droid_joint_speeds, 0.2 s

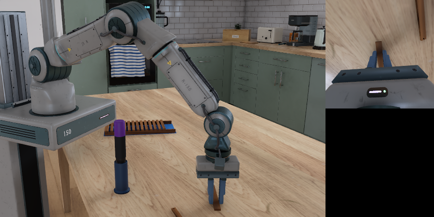R joints 12 63 14 80 -20 39 -105, 660 -33 16, 1 0 -100, -90 -43 -1, 17. Torso joints 560. Base. Camera 910 -866 513, -43 86 -27, 90 45 0

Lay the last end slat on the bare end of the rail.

[0.01, -0.02, 0.00, 0.01, 0.00, 0.01, -0.01, 0.88, 0.000, 0.000, 0.000, 0.00]
